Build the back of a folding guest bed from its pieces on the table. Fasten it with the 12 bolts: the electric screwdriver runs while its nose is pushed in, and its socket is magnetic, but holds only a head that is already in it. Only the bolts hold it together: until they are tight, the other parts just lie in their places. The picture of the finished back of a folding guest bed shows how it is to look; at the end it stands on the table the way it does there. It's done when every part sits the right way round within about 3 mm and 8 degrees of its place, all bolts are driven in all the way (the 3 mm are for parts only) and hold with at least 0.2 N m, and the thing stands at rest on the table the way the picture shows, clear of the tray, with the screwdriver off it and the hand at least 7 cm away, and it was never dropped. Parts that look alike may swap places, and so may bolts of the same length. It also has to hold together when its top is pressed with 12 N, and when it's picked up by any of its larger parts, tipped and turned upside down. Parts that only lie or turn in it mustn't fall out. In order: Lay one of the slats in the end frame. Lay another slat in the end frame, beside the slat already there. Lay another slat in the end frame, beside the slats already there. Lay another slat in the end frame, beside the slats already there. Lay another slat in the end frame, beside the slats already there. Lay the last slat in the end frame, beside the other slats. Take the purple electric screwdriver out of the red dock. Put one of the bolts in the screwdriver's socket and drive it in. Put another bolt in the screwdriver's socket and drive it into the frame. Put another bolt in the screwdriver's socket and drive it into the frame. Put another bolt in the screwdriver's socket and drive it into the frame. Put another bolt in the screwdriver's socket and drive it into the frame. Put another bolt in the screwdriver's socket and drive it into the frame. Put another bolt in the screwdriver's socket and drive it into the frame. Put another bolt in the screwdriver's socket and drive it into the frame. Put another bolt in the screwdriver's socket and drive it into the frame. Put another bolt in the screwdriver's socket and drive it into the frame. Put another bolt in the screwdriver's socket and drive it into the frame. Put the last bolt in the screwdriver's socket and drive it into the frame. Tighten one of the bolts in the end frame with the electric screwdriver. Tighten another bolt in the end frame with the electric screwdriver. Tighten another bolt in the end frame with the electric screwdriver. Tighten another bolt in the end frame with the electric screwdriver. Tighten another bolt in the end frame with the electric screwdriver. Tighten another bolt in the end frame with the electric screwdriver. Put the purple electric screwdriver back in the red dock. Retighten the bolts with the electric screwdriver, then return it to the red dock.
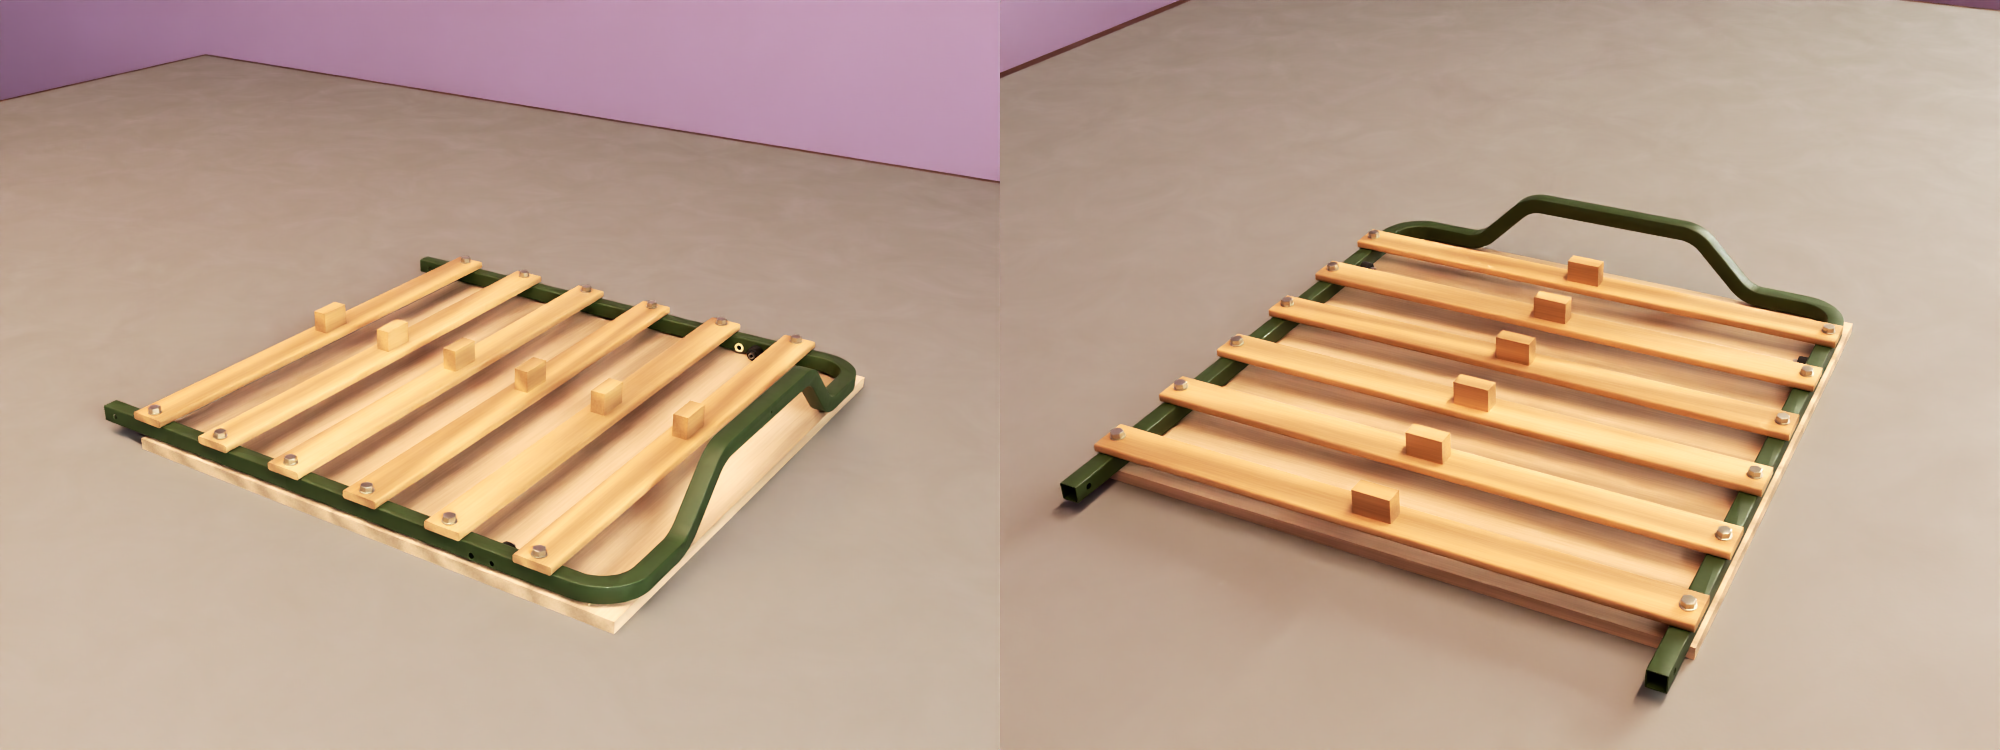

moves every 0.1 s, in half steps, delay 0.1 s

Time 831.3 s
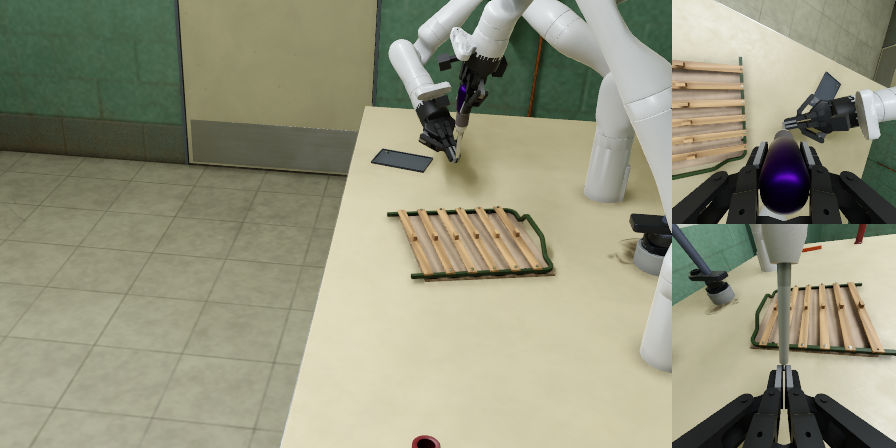C528 R570685693537553424407518468002e599590767 L568642675481591536487461591036e604552574

hold
hold
hold
hold
hold
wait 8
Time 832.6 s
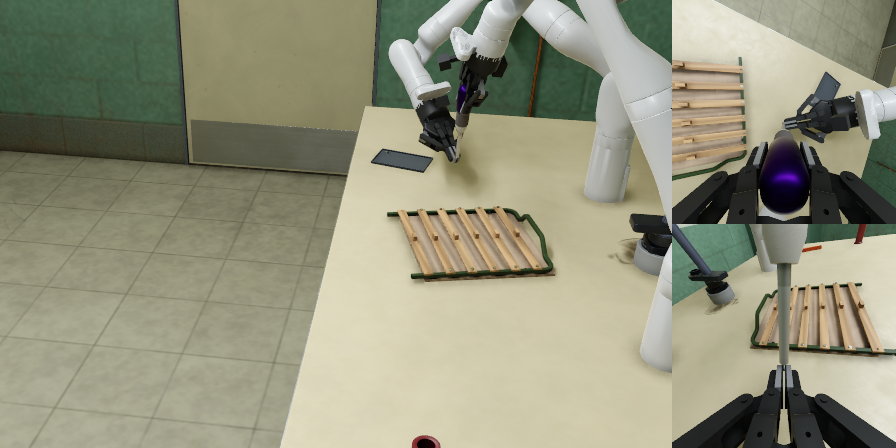C528 R570685693537553424407518468002e599590767 L568642675481591536487461591036e604552574

hold
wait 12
R500500500500500500514
R500500500500500500509
hold
hold
